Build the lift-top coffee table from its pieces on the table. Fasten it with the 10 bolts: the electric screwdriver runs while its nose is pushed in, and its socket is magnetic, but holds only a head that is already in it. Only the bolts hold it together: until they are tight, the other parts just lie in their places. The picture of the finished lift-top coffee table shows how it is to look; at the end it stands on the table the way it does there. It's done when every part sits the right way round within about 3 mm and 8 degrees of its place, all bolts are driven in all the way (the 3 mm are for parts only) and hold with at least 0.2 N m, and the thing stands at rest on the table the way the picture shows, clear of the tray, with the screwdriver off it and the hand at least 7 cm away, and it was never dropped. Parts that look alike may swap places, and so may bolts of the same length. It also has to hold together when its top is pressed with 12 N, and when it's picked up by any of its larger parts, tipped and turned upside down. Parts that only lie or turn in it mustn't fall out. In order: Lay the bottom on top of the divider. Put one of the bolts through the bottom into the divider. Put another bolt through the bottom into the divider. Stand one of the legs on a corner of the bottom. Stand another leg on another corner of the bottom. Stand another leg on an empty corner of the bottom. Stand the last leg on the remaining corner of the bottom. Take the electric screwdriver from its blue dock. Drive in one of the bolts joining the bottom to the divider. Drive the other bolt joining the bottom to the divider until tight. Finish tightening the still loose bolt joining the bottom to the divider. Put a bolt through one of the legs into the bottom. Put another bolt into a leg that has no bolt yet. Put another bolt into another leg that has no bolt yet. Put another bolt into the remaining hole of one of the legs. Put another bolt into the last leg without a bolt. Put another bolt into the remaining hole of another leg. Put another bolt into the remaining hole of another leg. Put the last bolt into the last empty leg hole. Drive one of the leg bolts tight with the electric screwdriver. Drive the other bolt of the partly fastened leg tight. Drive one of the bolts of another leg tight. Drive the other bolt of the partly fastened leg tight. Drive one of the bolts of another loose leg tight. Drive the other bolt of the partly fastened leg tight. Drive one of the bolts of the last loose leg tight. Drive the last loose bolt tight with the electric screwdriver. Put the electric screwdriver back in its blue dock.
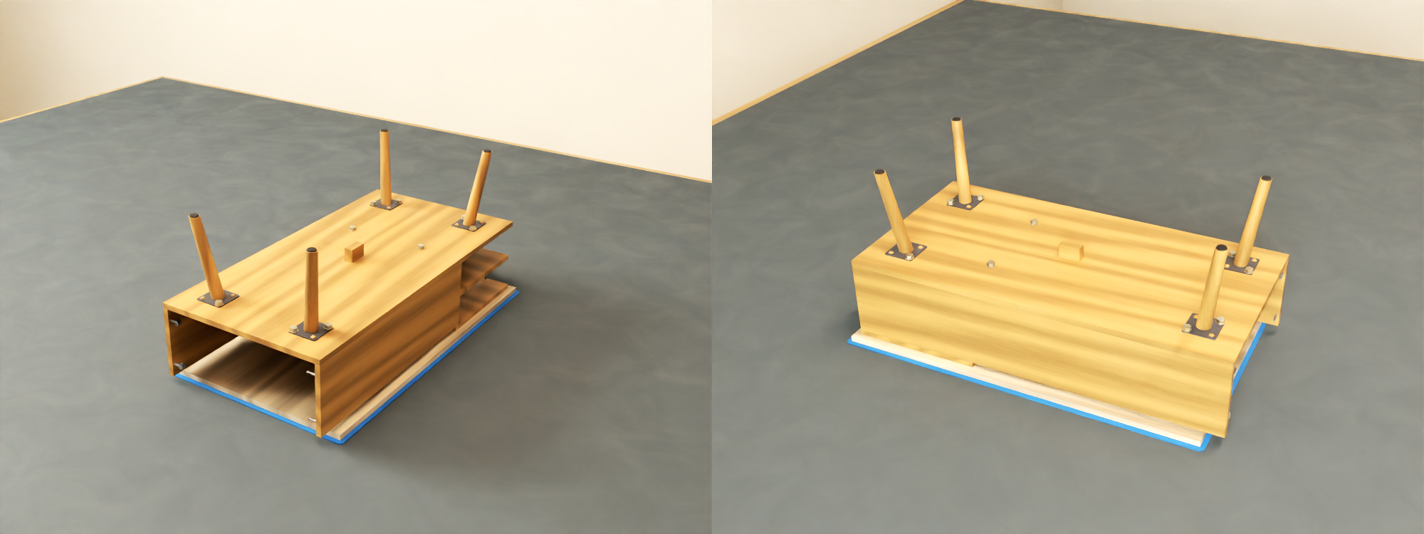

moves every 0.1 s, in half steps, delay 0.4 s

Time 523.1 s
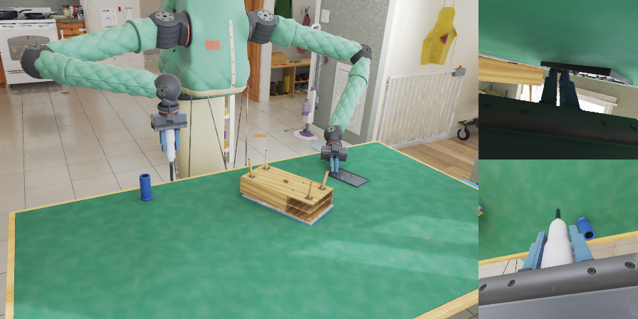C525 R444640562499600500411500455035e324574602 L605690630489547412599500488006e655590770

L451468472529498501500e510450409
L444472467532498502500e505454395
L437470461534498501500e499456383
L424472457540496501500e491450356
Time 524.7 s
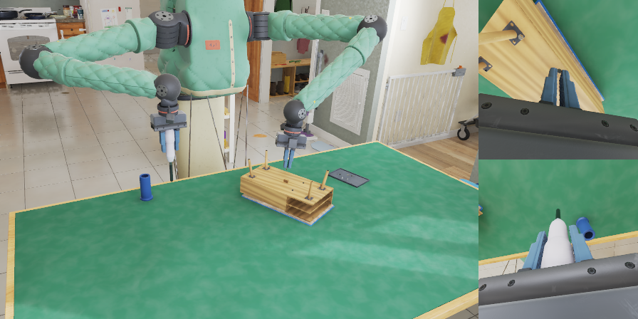C525 R443640562500600500411500455035e324573603 L547669596492599488600508504006e634547676

L432504473519498498500
L447512483511498499500e440536453
L465504488504498500500
L482506500
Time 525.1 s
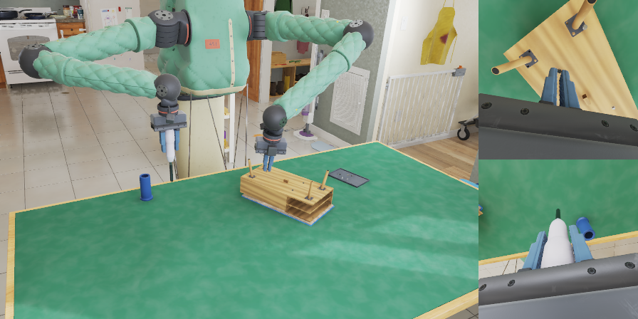C525 R443639562500600500411500455035e324572602 L527667586493599514599506509006e615550655

L493504503
hold
L501498502
hold
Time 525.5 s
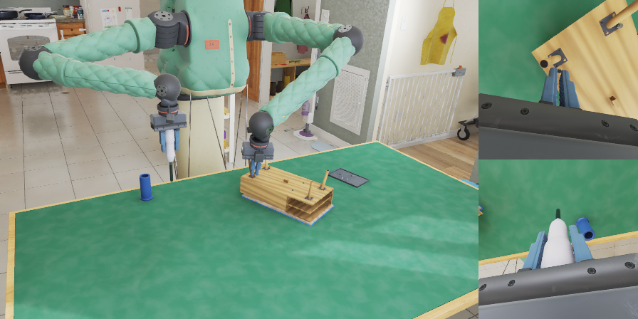C525 R443640562500600500411500455035e324573602 L517670582494597522599504510006e604554645

hold
hold
hold
hold
hold
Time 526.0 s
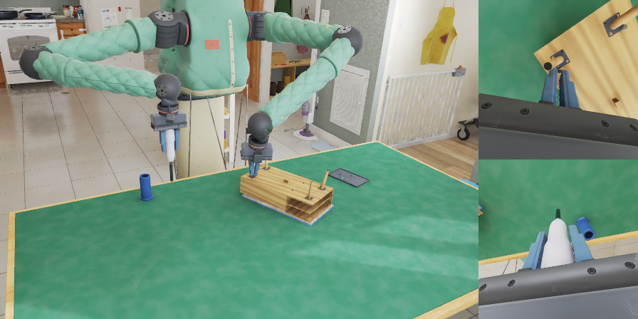C525 R443640562500600500411500455035e324573603 L516670582494597522599504510006e603555645

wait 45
L500502504
L501504506
L501506506
L501504506
L498502505
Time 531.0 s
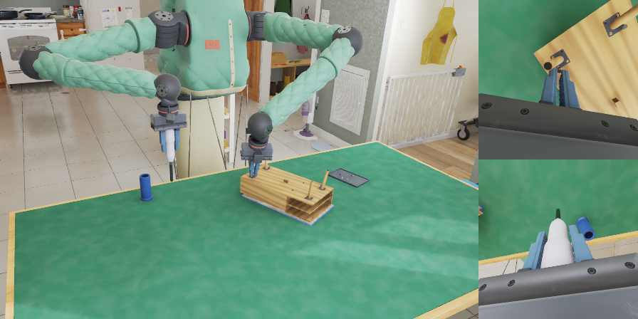C525 R443640562500600500411500455035e324573603 L516670582494597522599504510006e603555645

L497498504
L496498502
hold
L500498500
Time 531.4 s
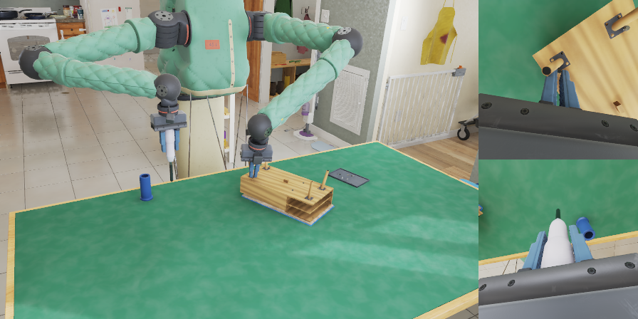C525 R443640562500600500411500455035e324573603 L516672583494597522599504511006e603556645

L503498501
hold
L504496503
L500496504
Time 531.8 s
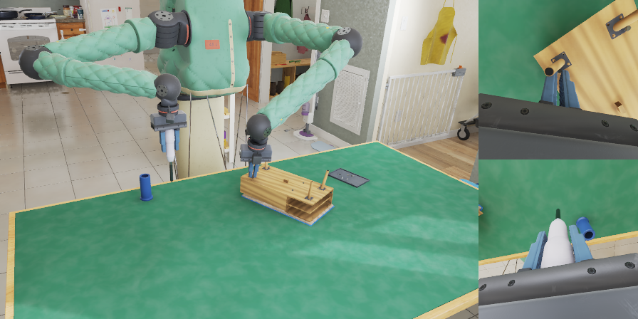C525 R443640562500600500411500455035e324573603 L515672583494597522599504510006e603557644

hold
hold
L501498502
hold
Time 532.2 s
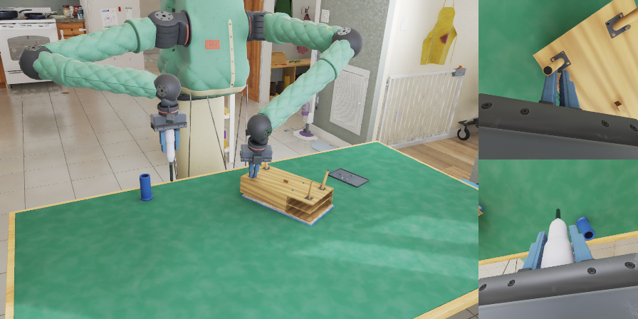C525 R443640562500600500411500455035e324573602 L516672583494597522599504511006e603557645

hold
L502498504
hold
hold
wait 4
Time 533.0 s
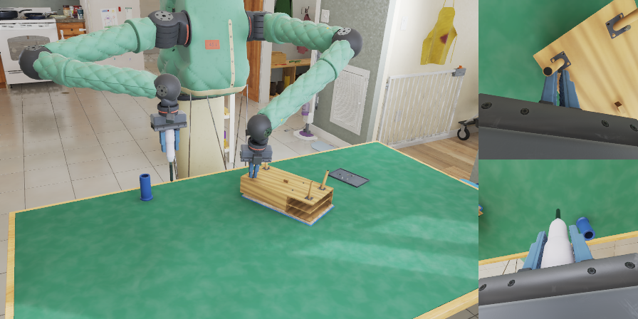C525 R443640562500600500411500455035e324573603 L516672583494597522599504510006e603557645

L501496502
hold
hold
L501498502
L501500502
hold
L500498504
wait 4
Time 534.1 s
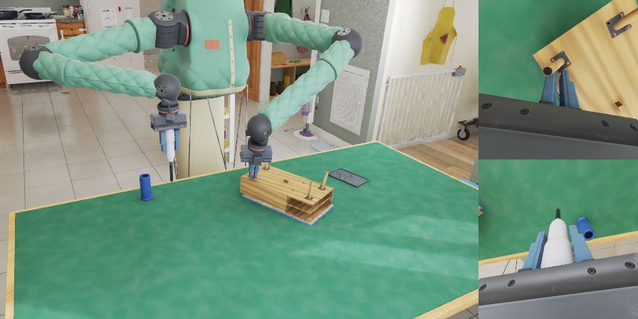C525 R443640562500600500411500455035e324573603 L516673582494597522599504510006e603557645

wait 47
L501498502
L501502502
L502504504
L502504504
L502504504
hold
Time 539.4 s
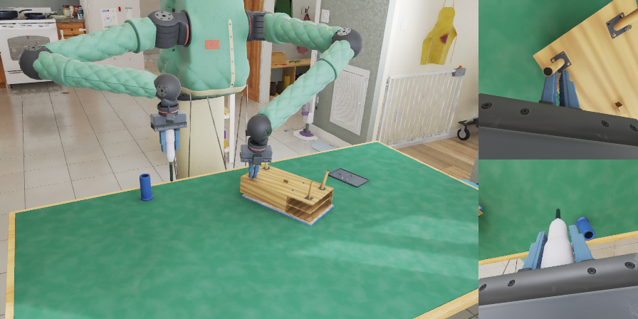C525 R443640562500600500411500455035e324573603 L516673583494597522599504510006e603557645

L502500504500500500515
L502500504500500500511
hold
hold
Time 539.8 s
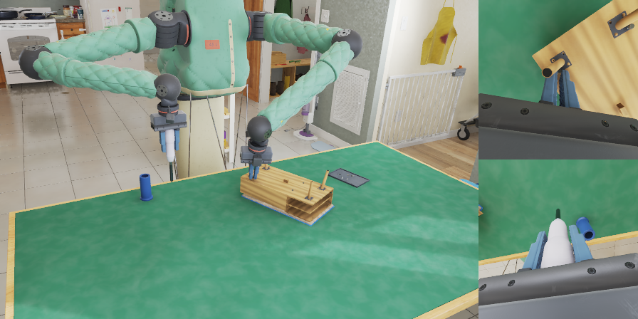C525 R443640562500600500411500455035e324573603 L516674583493597522599504511006e603558645

hold
L500494500
L501486497e487500491
L504476494
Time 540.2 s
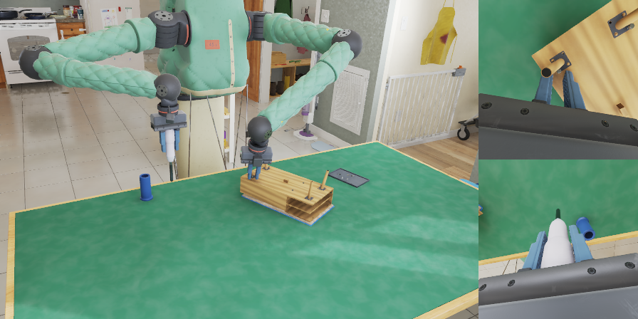C525 R443640562500600500411500455035e324573602 L516674583493597522599505511017e603558645

L508468494501494497500
L513464496505486496500
L522460500510474493500
L535464508514458489500e500486500
L549470514519444484503
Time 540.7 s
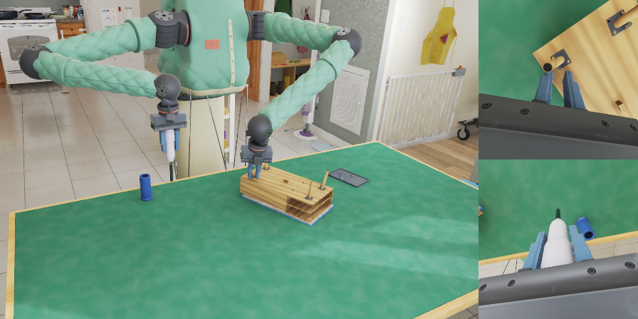C525 R443640562500600500411500455035e324573602 L516672582493597522599504511017e602556644

L564476522524434480500e511484508
L577484532525428474500
L584484535527426469496e512486512
L591492541530424466495
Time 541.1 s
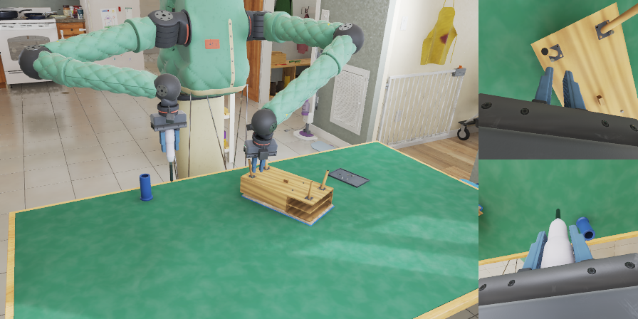C525 R443640562500600500411500455035e324573602 L520665581494596527596498529017e604552646

L596498543532422460500e522512518
Re507496492 L605502547533420453504e534530526
L608510555533420449500e540548532
Re508500494 L611512555533422444500e538548533
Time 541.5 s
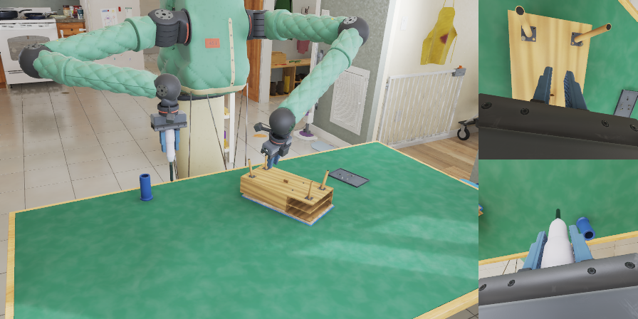C525 R443640562500600500411500455035e324573603 L536662587493591541566474570020e609546650

L609518556534426442500e534556530
L609518552533430440500
L607530551534432437500
L600524541531440436503e501532502
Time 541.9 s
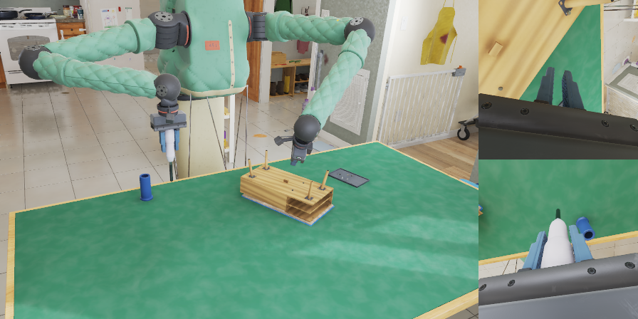C525 R443640562500600500411500455035e324574602 L557663596492582557505443582014e618549658

L594530544531444436500e501546502
L591534545530450437496
L585536543528456438500
L574538538526462443500e490556494
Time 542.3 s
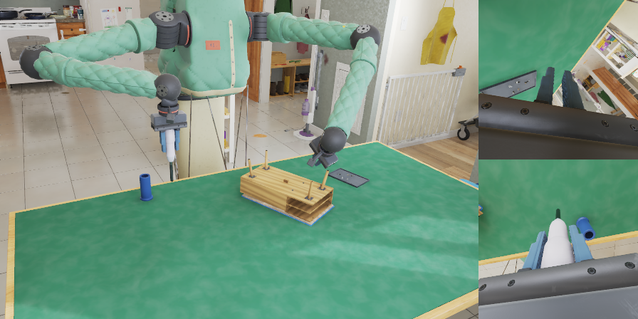C525 R443639562500600500411500455035e324573603 L583668608490567573434440546014e626557665

L559540531521470452500
L548542526517476461500
L533536518512486474500
L522530514506492486500
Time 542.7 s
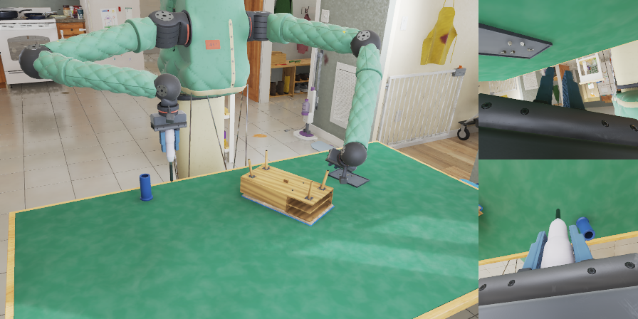C525 R443640562500600500411500455035e324573603 L600675616490556582405469509011e627562667

L511520508
L504510505499500498500
hold
hold
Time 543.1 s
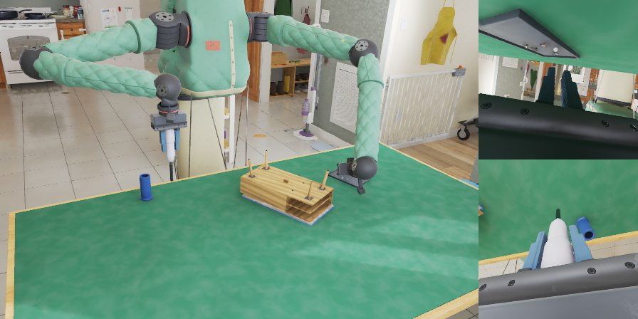C525 R443640562500600500411500455035e324574603 L611685621489547588401498488011e626572666

hold
hold
hold
hold
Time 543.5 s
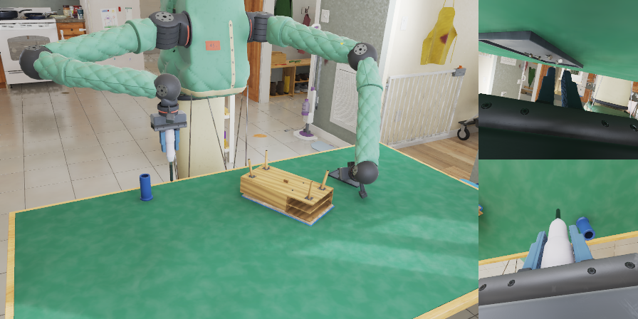C525 R443640562500600500411500455035e324574603 L612687622489547588401500488011e626573666

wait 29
L500500504500502500500
L499504507500506500500
L498506510500508500500
L499508512500508500500
L499510512500508500500
L499510512500508500500
L500508509
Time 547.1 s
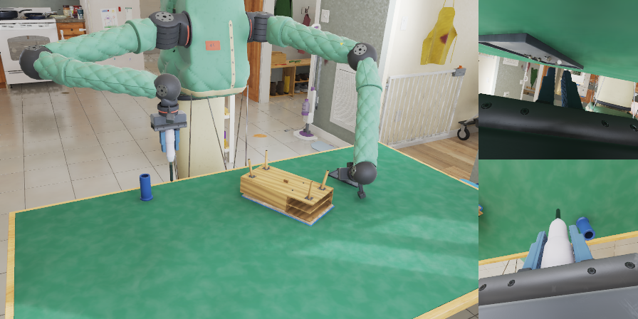C525 R443640562500600500411500455035e324574603 L612688623492547588400500491011e625573666

L501506506
hold
L501500502
hold
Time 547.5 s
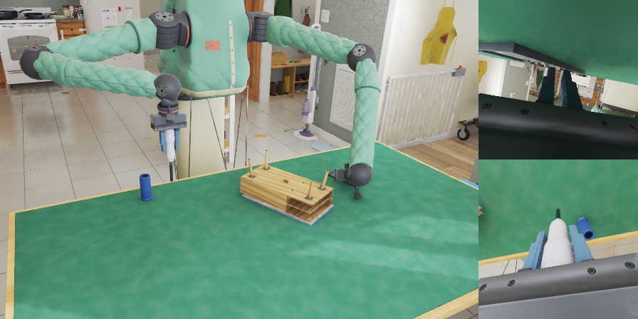C525 R443640562500600500411500455035e324574603 L612691624496547588400500496011e625574665

hold
L502500504497502499489
hold
L502500504500500500500
hold
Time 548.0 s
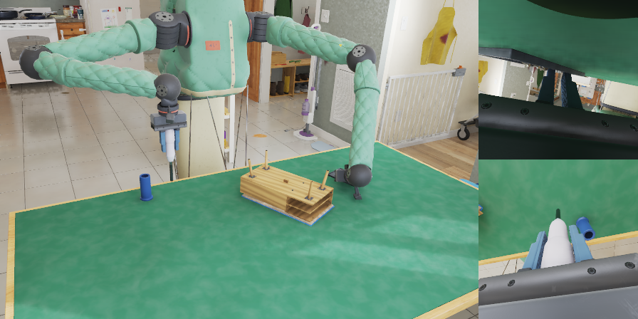C525 R443640562500600500411500455035e324574603 L612691624496546588400499496011e624575665

hold
hold
hold
hold
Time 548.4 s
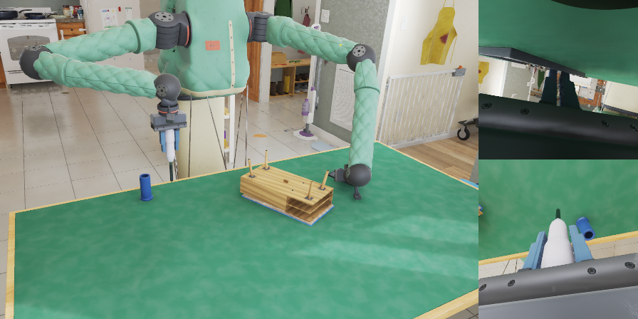C525 R443640562500600500411500455035e324574603 L612691624497547588400499497006e624575665

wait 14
L501498502
L501492502
L499482503497500499500
L492466502493500499500
L482452500487500500500
L468440493479498499500e526466525
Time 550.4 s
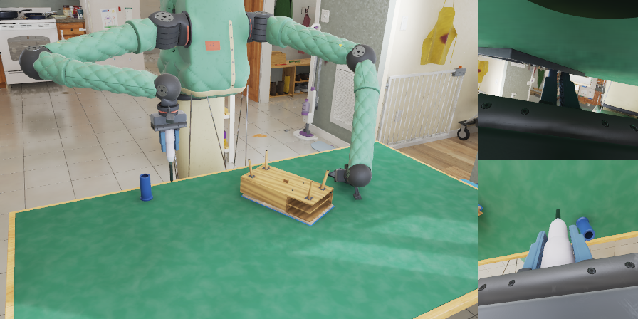C525 R443640562500600500411500455035e324574603 L612691624497547588400500497006e624575665

L452438488471496499500
L430440485464496499500
L414446483460498499500e528476535
Re509502491 L406452479457498498500e526494536
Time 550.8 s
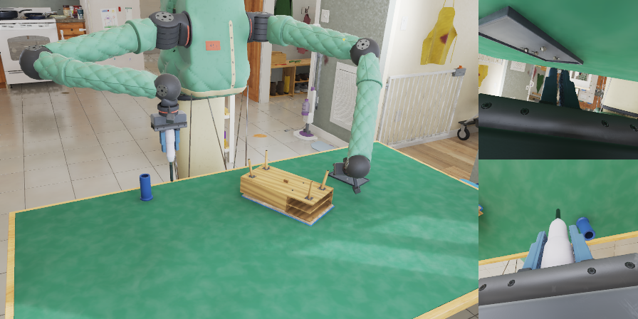C525 R443640562500600500411500455035e324574603 L609684624497553585400500497006e628568668

L401460474455496499500
L392462470455494499500e500478500
L389472471457496498500
L389476467458496500500e486486480
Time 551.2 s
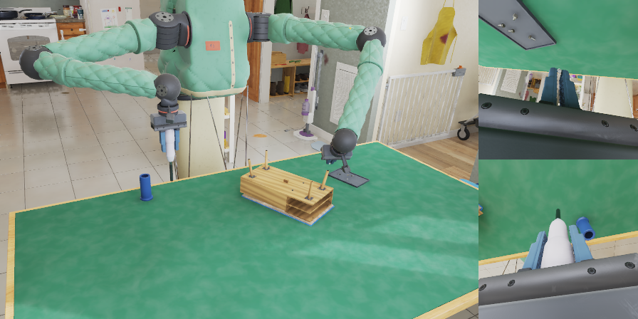C525 R443640562500600501411500455035e324574603 L591671619498576565400501495006e637558680

L391482466456496501500
L391484466458496500500
L387482468458496500500e472494460
Re510500493 L385490469458498500500
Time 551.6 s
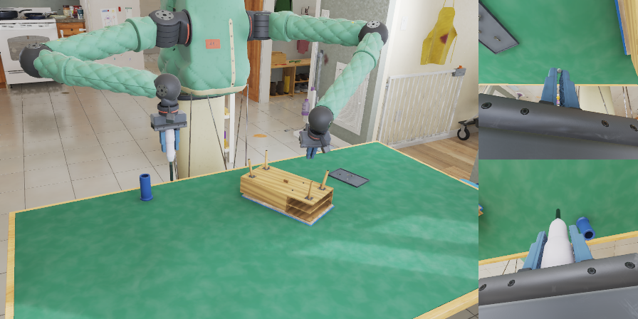C525 R443640562500600500411500455035e324573603 L568665612497593538400500492006e637552680

L388496465458498500500e456506446
Re507514492 L391508466461496501500
L399506464465496501500
L412512469470498501500
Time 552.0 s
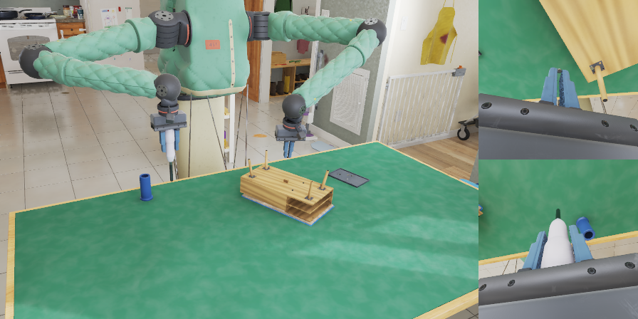C525 R443639562500600500411500455035e324573603 L547661605497599512401498490006e634551676

L429526477479498501500
L448528479487500502500e459538460
Re506504495 L464528484494500501500
L482522491
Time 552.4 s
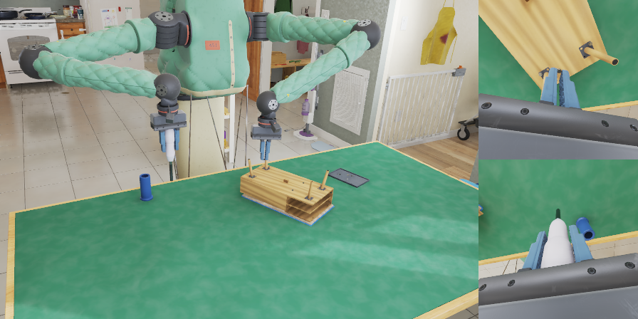C525 R443640562500600500411500455035e324573602 L523663597497599483401495488006e623553662

L493518499
L498500496
hold
hold
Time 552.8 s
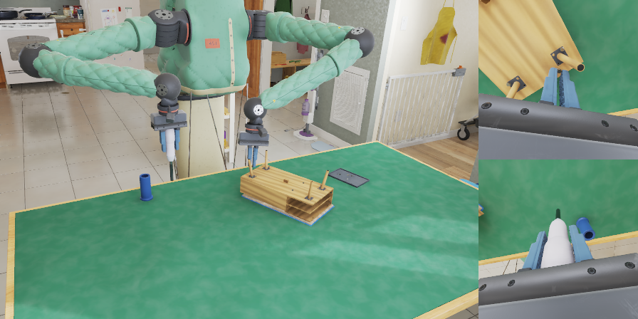C525 R443640562500600500411500455035e324572602 L514669593496597477401494488006e618558657

hold
hold
hold
hold
hold
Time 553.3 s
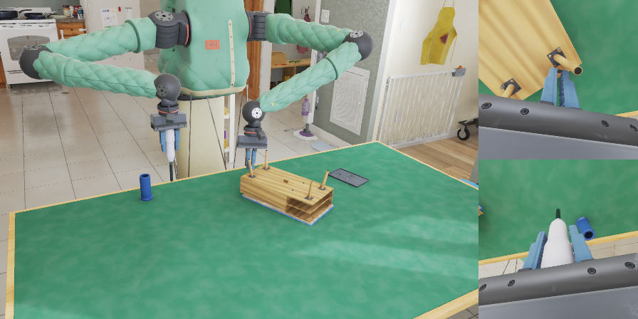C525 R443640562500600500411500455035e324573602 L514670592496597477401494488006e617560656

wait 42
L503500501
L504504500e492504493
Re506504495 L504506500
L504506498
L504502498
L504508505
hold
L504498503
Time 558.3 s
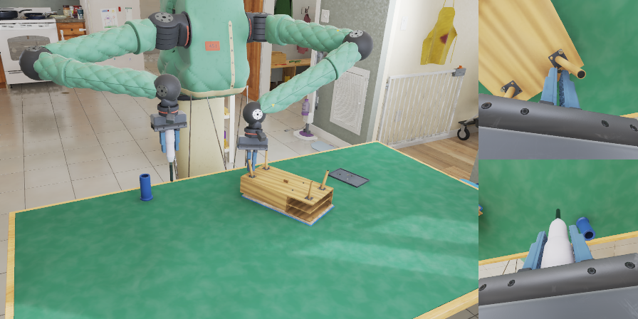C525 R443639562500600500411500455035e324573602 L514671592497597477401494488006e616559655

L502498504
L500498504
L498498505
L499498503
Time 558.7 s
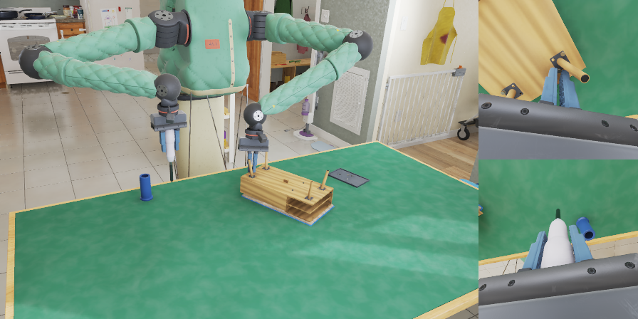C525 R443640562500600500411500455035e324573602 L515673592496597477401494488006e616560656

L498498501
L500498500
L503496501
L504496503
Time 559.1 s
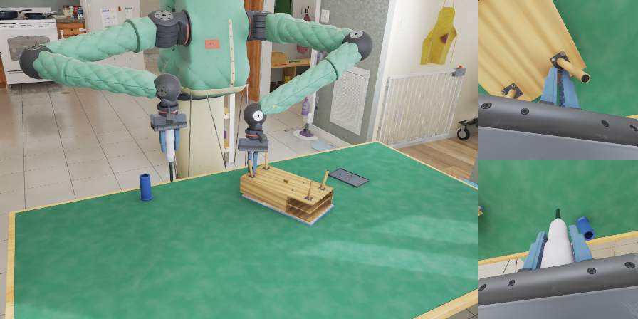C525 R443640562500600500411500455035e324573603 L515673592497597477401494488006e616560656

L502498504
hold
hold
L501498502
